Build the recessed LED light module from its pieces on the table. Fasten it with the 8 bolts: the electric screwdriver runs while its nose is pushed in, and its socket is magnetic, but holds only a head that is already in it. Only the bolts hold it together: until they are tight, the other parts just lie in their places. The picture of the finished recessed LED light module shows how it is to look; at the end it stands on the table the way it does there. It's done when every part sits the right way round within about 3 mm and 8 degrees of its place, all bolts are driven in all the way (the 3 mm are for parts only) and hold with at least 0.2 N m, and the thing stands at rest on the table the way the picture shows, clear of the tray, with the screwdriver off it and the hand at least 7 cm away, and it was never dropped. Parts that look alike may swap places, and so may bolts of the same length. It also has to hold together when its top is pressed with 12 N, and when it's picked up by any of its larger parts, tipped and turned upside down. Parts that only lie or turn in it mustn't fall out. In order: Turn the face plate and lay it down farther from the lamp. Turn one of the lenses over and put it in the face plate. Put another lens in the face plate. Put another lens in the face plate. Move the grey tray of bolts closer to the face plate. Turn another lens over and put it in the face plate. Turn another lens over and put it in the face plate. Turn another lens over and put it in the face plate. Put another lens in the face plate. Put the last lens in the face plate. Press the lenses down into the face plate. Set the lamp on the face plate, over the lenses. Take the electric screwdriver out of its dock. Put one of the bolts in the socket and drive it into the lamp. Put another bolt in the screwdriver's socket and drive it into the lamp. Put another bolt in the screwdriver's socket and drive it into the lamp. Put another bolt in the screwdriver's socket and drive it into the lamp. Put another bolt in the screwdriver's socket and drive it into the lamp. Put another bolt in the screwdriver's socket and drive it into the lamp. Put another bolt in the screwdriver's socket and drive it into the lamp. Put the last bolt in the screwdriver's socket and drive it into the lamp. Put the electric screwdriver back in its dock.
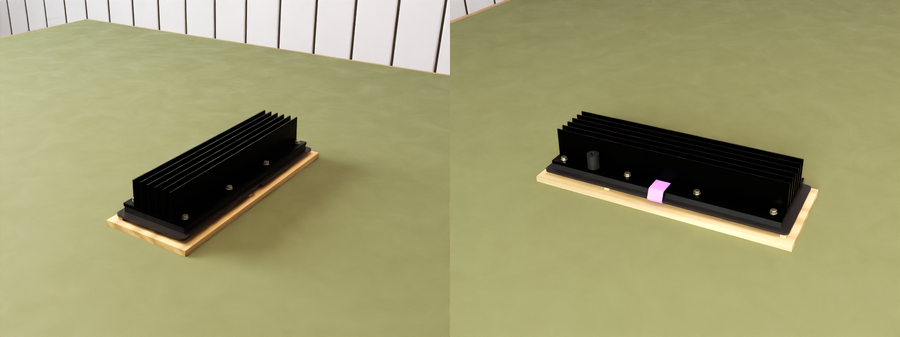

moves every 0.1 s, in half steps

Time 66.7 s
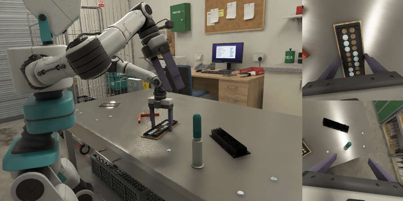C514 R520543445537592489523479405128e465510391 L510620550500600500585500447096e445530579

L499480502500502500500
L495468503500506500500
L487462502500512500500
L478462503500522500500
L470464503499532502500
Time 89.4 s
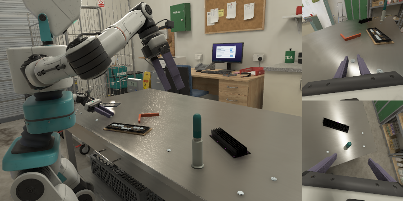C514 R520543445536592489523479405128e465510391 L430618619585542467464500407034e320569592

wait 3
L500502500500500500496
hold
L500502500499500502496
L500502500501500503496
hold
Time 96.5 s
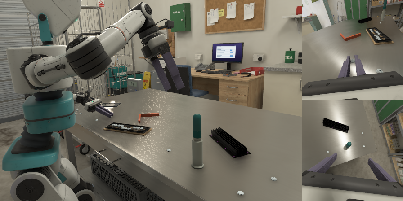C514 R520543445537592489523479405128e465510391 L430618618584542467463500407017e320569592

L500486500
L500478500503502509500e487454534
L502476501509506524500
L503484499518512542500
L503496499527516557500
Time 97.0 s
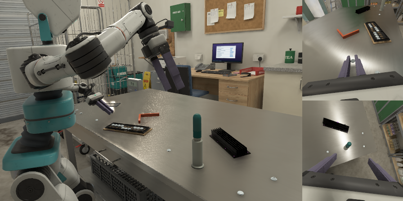C514 R520543445537592489523479405128e465510390 L430613619569565468458500409017e318553605

L503502497533518566500e568378613
L503504497536516569500e605388604
L500506500538514569500
L500508500541512568500
L502510501545510568500e683452552
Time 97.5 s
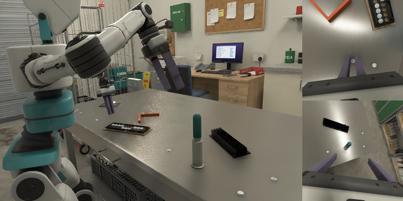C514 R520543445537592489523479405128e465509390 L431615618510599493445500417017e349524631

Re500504500 L501506503547508568500e698474525
L499504502546504566500
L499506497541504560500
L500504500537504552500
L498502499530502542500
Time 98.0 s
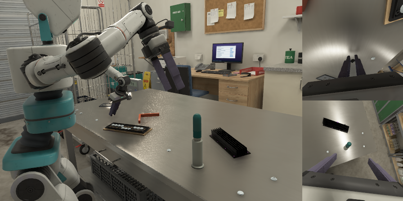C514 R520543445537592489523479405128e465510390 L431616619456584532441500419017e400521629

L498502499522502528500
L497502501513502517500
L500500500508500509500
L500500500
hold
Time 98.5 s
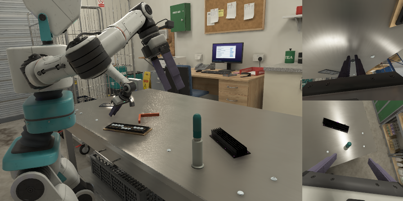C514 R520543445537592489523479405128e465510390 L430616619446574540441501419017e413525623

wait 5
L500500500499500502500
hold
hold
hold
hold
L501502498
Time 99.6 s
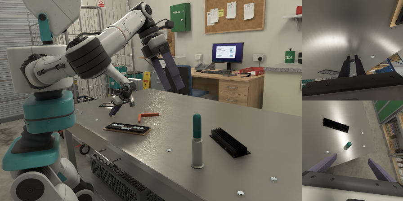C514 R520543445537592489523479405128e465510390 L430616619446574540441500419017e413525623

L501504498
L500506500
hold
L500504500
L502504501
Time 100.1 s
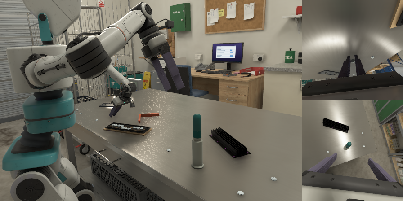C514 R520543445537592489523479405128e465510390 L430618619446574540441500419017e413525622

L500504500
L500504500
L500506500
L500506500
L500500500
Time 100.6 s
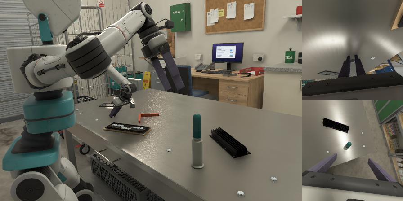C514 R520543445537592489523479405128e465510390 L430618619446574540441500419017e413526622

hold
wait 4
L500500500500500500515
L500500500500500500506
hold
hold
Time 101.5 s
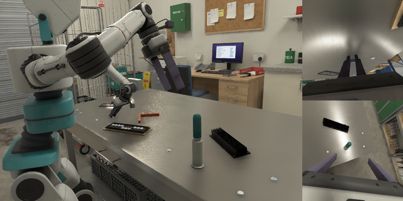C514 R520543445537592489523479405128e465510390 L430618619446574540441500419028e413526622

hold
L500500500500500500496
hold
hold
hold
hold
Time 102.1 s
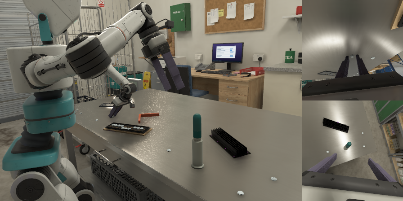C514 R520543445537592489523479405128e465510390 L430618619446574540441500419028e413526622

L500500500500500500495
hold
hold
L500500500500500500505
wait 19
L500496500
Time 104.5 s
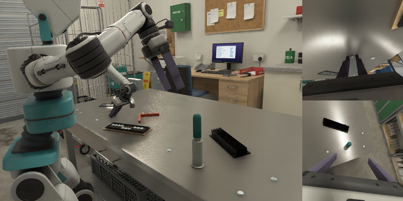C514 R520543445537592489523479405128e465510390 L430618619446574540441500419023e413526622

L500486500
L500476500499500497512
L500466500494498492500
L500466500487494481500
L500480500475490462500
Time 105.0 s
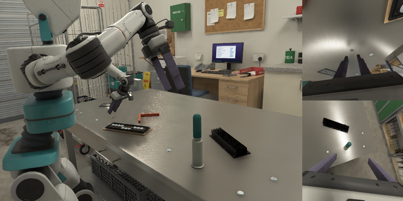C514 R520543445536592489523480405128e465510390 L431611619454583533443501418035e406521626

L501496498465486446500
L503502499460484436500
L503502499461482432500
L500502500463482433500
L498502499468484437500
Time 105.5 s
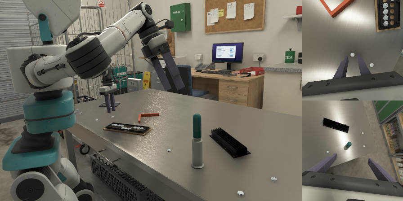C514 R520543445536592489523480405128e465510390 L431611618510599496457501410035e357523633

L498502499475486448500
L497502501482490458500
L499502502489494471500e437514469
L500500500493496483500
hold
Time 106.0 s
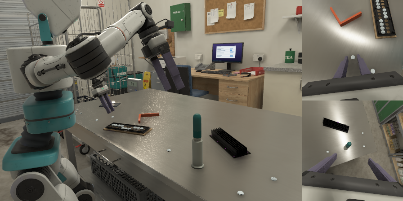C514 R520543445536592489523479405128e465510390 L430612618540591485464501407035e333527624

hold
hold
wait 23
L500502500
L502504501
L503508499
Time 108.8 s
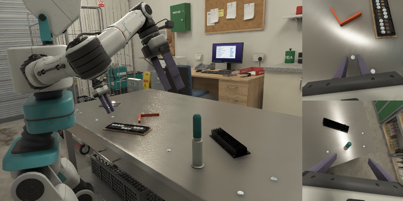C514 R520543445537592489523479405128e465510391 L431612618540591485464501407035e333527625

L505510497
L505508497
L504508499
L504510499
L505510497
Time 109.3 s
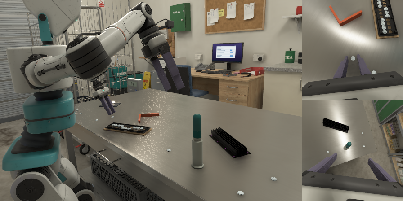C514 R520543445537592489523479405128e465510391 L432614618540591485464501407035e335526626

L507508498
L506508500
L504508499
L504508499
L504508499
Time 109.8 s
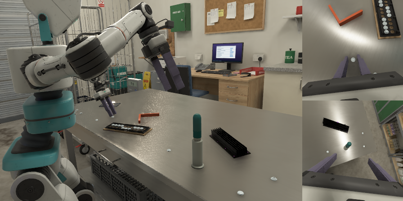C514 R520543445537592489523479405128e465510391 L433617617540591485464501407035e338526627

L503508499
L501508498
L500506500
hold
L502502501
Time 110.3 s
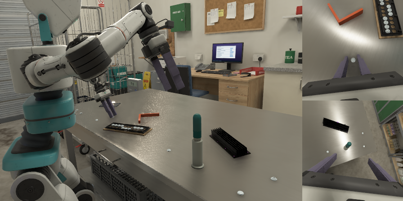C514 R520543445537592489523479405128e465510391 L434619617539591485464501407035e339526628

hold
L500504500
L500504500
L500506500
L500500500
hold
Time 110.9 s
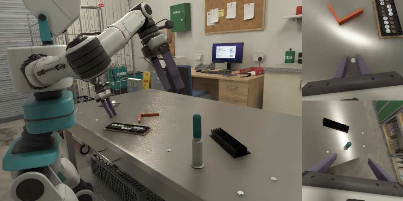C514 R520543445537592489523479405128e465510391 L434619617539591485464500407035e339526628

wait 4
L500500500500500500496
hold
L500500500500500500496
L500500500500500500505
L500500500500500500505
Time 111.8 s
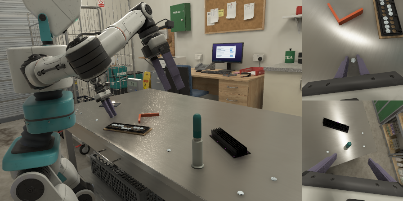C514 R520543445537592489523479405128e465510391 L434619617539591485464501407031e339526628

hold
hold
L500500500500500500496
hold
L500500500500500500496
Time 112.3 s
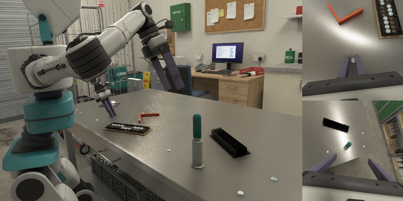C514 R520543445537592489523479405128e465510391 L434619617539591485464501407018e339526628

hold
L500500500500500500496
hold
L500500500500500500496
L500500500500500500505
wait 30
R499504502 L500496500
R498510506500498500500 L500486500
R498524514503496499500 L502472494498504499500
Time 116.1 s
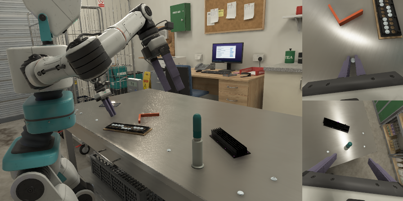C514 R520545446537592489524480405128e465510391 L434617617539591485463500407017e339526628

R496542524504492499500 L506460481497512497500
R496558532506488500500 L512456464496522492500
R495572540506486500500 L519462443495532490500
R493582546507486498500 L525472424491538489500
R495584547509486499500 L529482413491540489500
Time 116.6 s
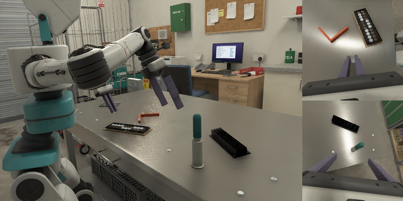C514 R518564457538592499534485407128e465516389 L439607602541586469440500420017e339525628

R494582544509484499460 L526488408491540489500
R491582546508484501460 L522492406489538490500
R491582547508484501460e505522504 L524496407489536490500
R491582546509484499500 L526500409488536492500
R492580544509486499500 L525500411487538494500e585492517
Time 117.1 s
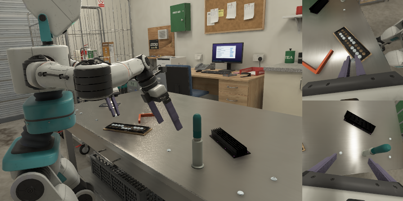C514 R516587469538592511548491413128e466524390 L446606577532579447415499447017e356524633

R493580546508486501500 L526502416488538492500
R494580549508484501500 L521508425487534494500
R494576549510484501500 L516512440489530496500e576504500
R494564544508486501500 L513510456491524497500
R494552536506488500460 L507510471495514496500
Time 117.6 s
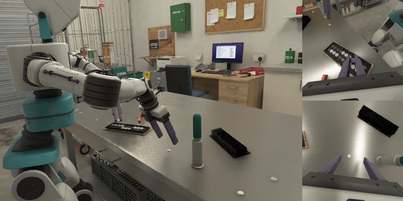C514 R514607482534591523560498420088e470531396 L451608559518571432403499474017e378525634

R495540528506490500460 L503508484497508497500
R498522518504494499460
R499512510502496501460 L501500498
R501506504502498501469
hold
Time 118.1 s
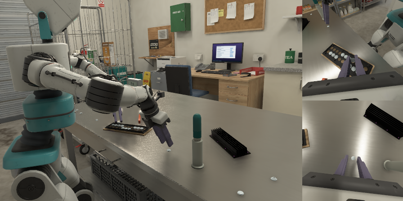C514 R514612486533591527563501422036e471534398 L451609558517570431403500476017e380526634

hold
hold
R500498500
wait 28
L501504496
L503510492
L505516491502500501500
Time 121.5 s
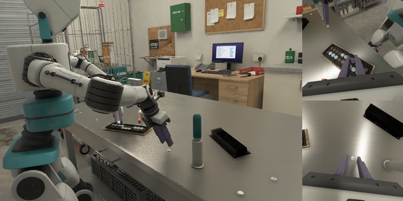C514 R514612486533590527563501422036e471534397 L451610557517570431403500476017e381526634

L505518491
L502516494
L500514500
L501510503
L501506503
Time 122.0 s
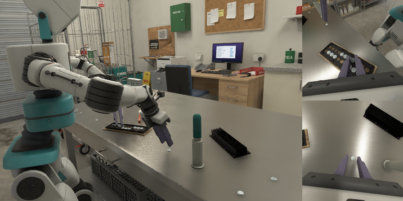C514 R514612486533590527563501422036e471534397 L452614556517571432403500476017e384528633

L499504502
L499502502
L501502504
L499502504
hold
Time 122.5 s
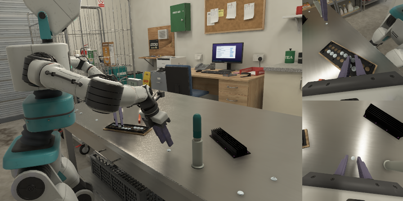C514 R514612486533590527563501422036e471534397 L452615557517571432403500476017e383528633

L499502502499500502514
L499502502499500502504
hold
L500500500
L500498500500500500496
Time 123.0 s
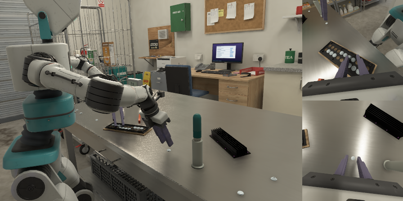C514 R514612486533590527563501422036e471534397 L452615557516571431403499476021e384528633

hold
L500500500
hold
L500500500500500500496
hold
L500500500500500500496
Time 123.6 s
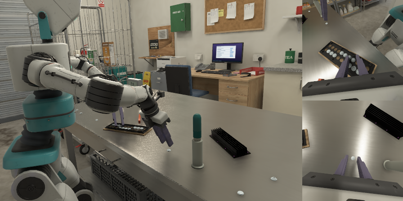C514 R514612486533590527563501422036e471534397 L452615557516571431403499476027e383528633

L500500500500500500505
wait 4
L500500500500500500503
hold
hold
hold
L500500500500500500496
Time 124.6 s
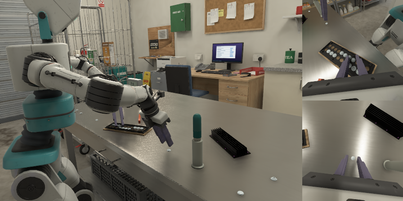C514 R514612486533590527563501422036e471534397 L452615557516571431403499476025e383528633

hold
hold
L500500500500500500506
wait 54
R500502500
R502504501
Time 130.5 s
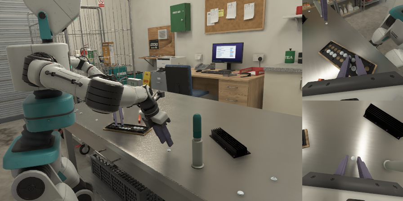C514 R514612486533590527563501422036e471534397 L452615557516571431403499476021e383528633

R504508501
R503510503
R503510503
R506510502
R505510504
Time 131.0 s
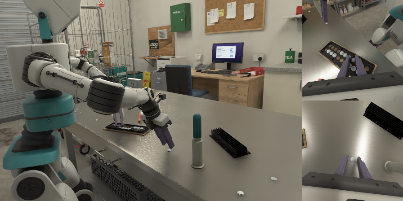C514 R515614487533591527563501422036e471535399 L452615557516571431403499476021e383528633

R505510504
R505510504498500499500
R506510502
R506510502
R503510503
